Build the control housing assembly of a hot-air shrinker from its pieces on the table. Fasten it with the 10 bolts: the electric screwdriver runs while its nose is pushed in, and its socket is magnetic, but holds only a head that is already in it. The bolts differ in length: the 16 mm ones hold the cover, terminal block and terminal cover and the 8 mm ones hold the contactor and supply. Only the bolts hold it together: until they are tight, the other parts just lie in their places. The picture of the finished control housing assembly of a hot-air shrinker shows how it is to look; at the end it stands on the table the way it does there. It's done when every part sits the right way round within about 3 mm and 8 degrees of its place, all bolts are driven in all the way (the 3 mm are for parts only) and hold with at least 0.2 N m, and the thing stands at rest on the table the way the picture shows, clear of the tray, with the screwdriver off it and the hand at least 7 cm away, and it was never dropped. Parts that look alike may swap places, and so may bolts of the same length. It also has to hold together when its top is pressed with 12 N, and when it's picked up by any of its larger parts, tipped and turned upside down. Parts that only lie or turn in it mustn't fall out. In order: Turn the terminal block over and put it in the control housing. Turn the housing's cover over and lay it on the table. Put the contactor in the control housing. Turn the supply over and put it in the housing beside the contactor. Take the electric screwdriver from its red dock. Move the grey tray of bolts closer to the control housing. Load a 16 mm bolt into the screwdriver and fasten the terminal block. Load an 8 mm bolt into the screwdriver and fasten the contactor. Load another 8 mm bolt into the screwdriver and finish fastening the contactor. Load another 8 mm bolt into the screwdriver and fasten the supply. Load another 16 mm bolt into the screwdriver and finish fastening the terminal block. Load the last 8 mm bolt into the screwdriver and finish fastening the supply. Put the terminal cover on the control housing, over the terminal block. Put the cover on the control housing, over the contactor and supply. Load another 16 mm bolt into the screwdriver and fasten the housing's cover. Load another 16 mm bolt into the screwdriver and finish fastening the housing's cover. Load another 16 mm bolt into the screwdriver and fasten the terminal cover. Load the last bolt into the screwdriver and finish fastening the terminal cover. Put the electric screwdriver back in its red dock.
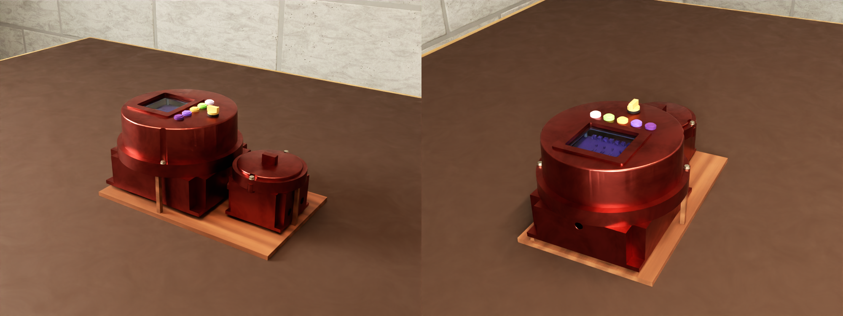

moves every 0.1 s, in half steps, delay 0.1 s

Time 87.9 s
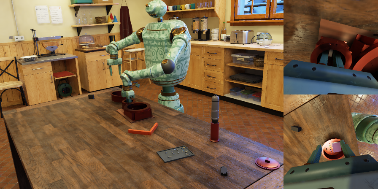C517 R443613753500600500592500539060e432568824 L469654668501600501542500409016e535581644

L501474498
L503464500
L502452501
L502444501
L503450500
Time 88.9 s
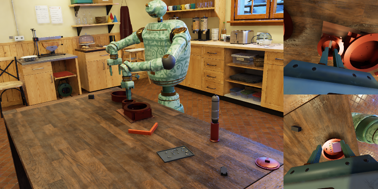C517 R443613753500600500592500539060e432568824 L470638668501600501542500409016e536573640

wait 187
R498500499501500498494 L500496500
R493504492 L499488502
R482510481500500500484 L499480502
R467520464 L500476500
R449528451500502500489e504530455 L500478500499500502500
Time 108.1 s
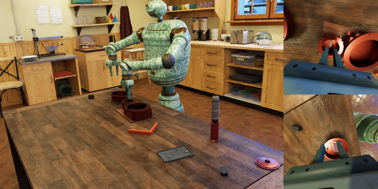C517 R438616749501600500592499539038e432570820 L470635668500600500541500409016e535572639

R441534442 L502488501
R436536439499504502500
R435536440
R432536440498502503500
R433536439498504506500 L500498500
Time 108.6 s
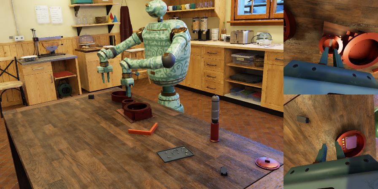C517 R421625733501600500593499536027e433577804 L470633668500600500541500409016e535571639

R435536437496504509503
R439530438496502512500
R446526446496502512495
R460518460494502511500
R475512476
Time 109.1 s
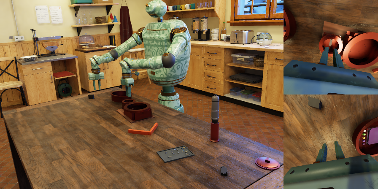C517 R407633719495600499594505534025e436578788 L470633668500600500541500409016e535571639

R489504489498500506500
hold
hold
hold
hold
hold
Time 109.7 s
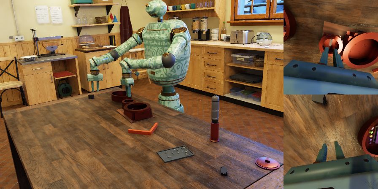C517 R405634717492600497594508534025e437578785 L470633668500600500541500409016e535571639

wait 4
B498501500
B489505500
B477512500
B467517500
B459521500
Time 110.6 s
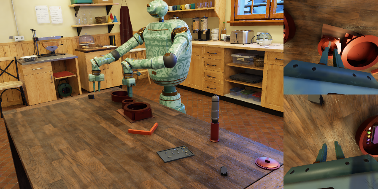C517 R412635718492600497594508534025e447578786 L477633669500600500541500409016e545571640

B458521500
B462519500
B472514501
B484508500
hold
